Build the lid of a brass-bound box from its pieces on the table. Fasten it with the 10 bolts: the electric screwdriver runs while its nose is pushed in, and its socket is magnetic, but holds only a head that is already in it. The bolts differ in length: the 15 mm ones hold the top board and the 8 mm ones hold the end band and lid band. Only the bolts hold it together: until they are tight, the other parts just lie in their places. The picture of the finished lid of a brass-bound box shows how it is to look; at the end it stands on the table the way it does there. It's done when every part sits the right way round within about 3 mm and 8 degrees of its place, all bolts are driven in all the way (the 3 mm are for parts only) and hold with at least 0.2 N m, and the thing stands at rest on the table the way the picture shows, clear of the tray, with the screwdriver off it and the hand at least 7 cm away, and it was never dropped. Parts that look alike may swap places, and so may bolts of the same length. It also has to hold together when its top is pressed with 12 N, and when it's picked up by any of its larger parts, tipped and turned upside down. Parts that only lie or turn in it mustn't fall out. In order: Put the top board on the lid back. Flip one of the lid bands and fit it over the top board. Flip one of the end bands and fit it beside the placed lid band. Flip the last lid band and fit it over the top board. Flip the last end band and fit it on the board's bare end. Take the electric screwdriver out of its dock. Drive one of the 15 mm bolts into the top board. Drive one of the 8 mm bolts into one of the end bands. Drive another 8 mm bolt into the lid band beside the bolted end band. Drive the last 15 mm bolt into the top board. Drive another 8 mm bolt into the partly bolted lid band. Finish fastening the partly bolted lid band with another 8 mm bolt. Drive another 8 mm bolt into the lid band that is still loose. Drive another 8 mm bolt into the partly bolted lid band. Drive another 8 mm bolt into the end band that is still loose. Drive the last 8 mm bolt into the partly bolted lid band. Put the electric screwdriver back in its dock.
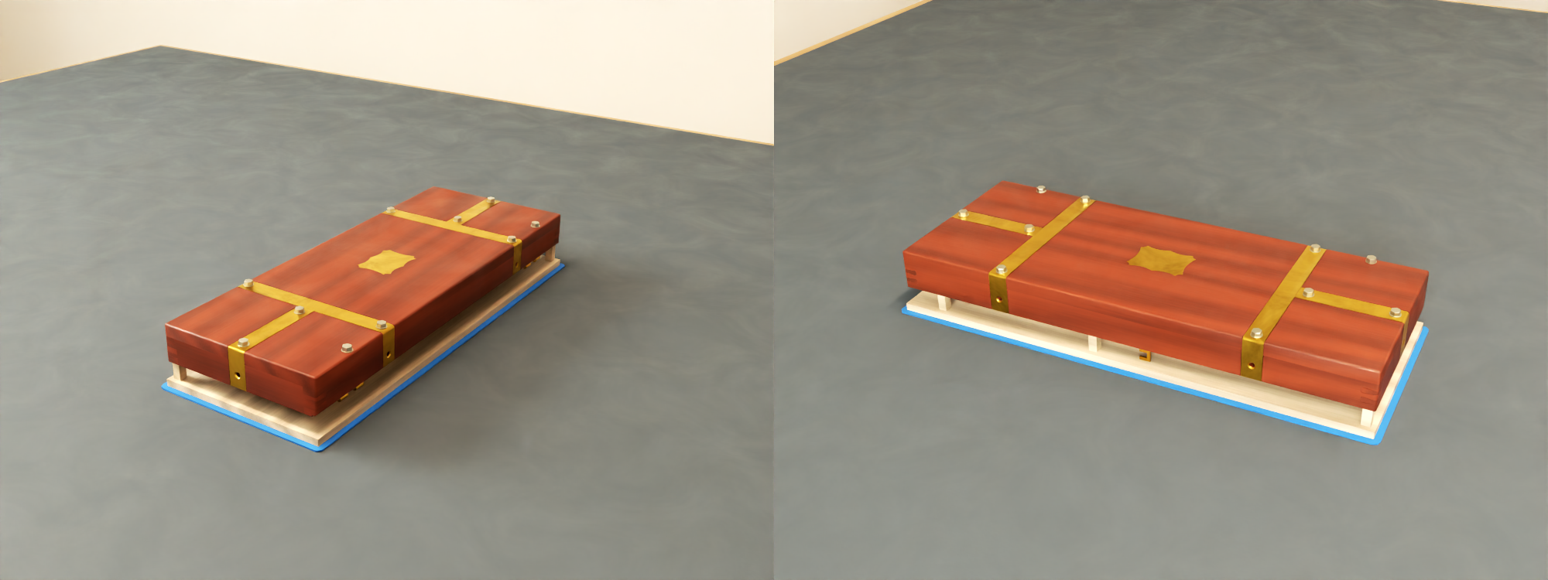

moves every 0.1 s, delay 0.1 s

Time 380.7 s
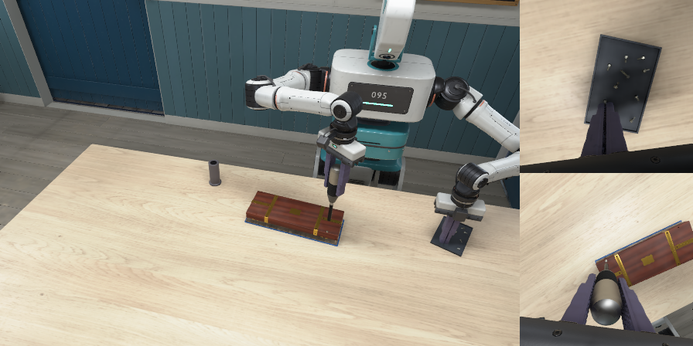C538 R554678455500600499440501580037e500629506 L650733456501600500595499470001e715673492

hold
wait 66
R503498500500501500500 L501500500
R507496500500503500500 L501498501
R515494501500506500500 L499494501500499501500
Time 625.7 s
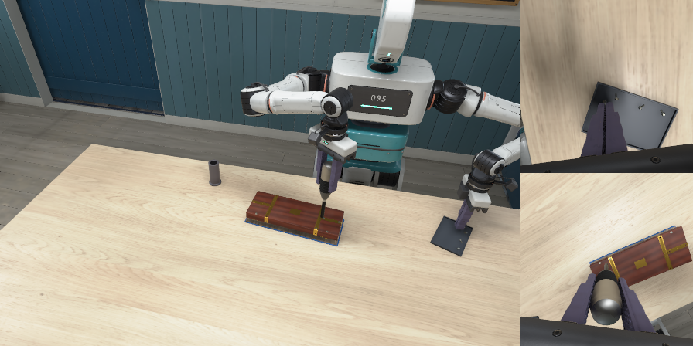C538 R550676456501600499437501578037e498634507 L667731470501600498482499402001e731657508

R540491483499493500500e536470488 L480486483491512501500
R542496481499493500500 L474486477487516501500
R539501482499493500500e538493485 L469486472484518501500
R532504485499494500500 L465487470483519500500
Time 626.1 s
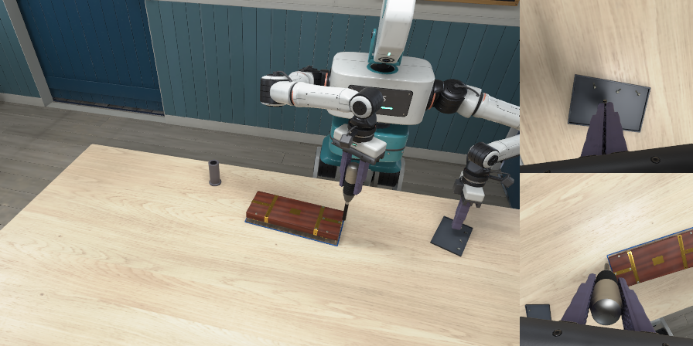C538 R566673450501600500430501571037e513624501 L659725462498599485465485408001e728658503

R524504489499496500500 L463487471483520498500
R515503493499497500500 L462487472482520497500
R508502496 L461489474481519497500
R503500499 L460491477481519496500
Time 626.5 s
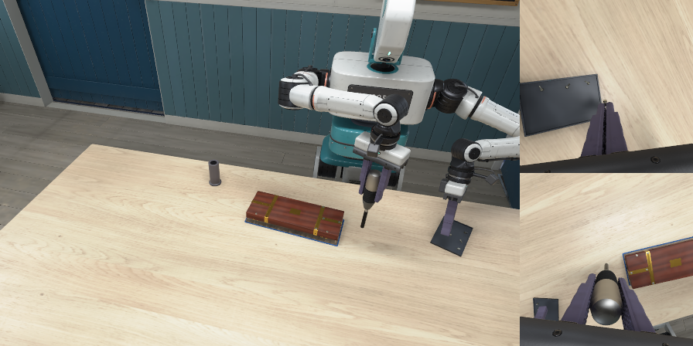C538 R578674445500600499425501566037e525624497 L643719450492592462439465429001e720662493

L458493481481518494500e472511476
L457494484480517493500
L456496486480516492500
L455497488481516491500
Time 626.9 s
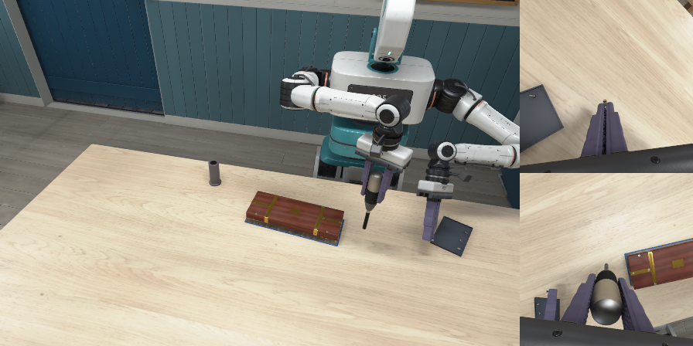C538 R578675444500600499424501566037e525624496 L624716441486579440420456460001e708667482

R500499500 L459498490482514490500e462510481
L465499495484511491500e464496480
L469500500486509493500e462468474
L471502502487509493500e448442471
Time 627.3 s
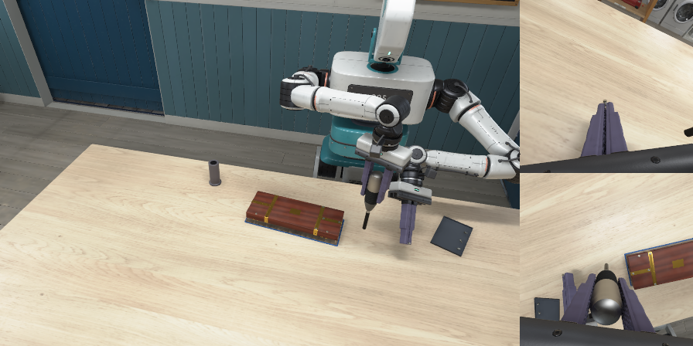C538 R578675444500600499424501566037e525624496 L607715437483563424408462489001e692671473

L472505503486508490500e430436476
L472507505484508488500e418452488
L469508510482508487500
L468511514482508486500
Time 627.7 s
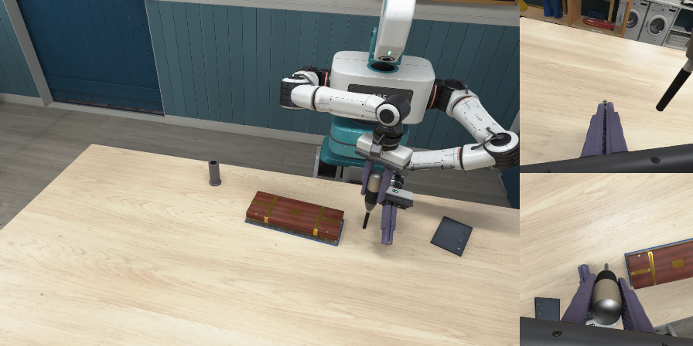C538 R578674444500600499424501566037e525623496 L593717438479546414404474510001e663648464

L471510515484506487500
L475507513487505490500
L483505510491503493500
L489503506495502496500
